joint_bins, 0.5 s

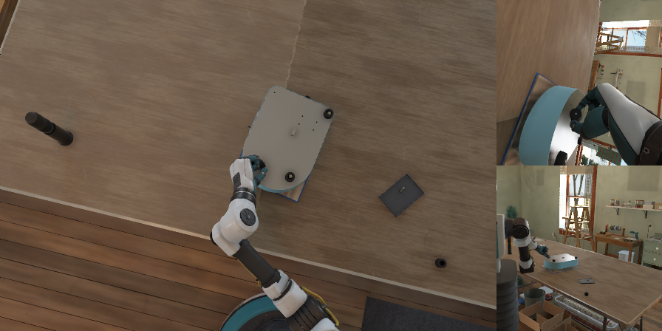R joints 27 8 80 -41 -69 -5, 552 -435 110, -14 -75 -64, 98 -18 0, 11, tips 15 29 124, 15 65 125, 7 45 64, -10 42 57, -22 41 52. Torso joints 319. Base. Camera 421 -250 1259, 13 -14 -98, -73 -69 0

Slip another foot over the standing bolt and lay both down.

127 128 125 127 130 130 0 128 125 129 127 131 129 128 128 127 128 128 128 128 128 127 128 128 128 128
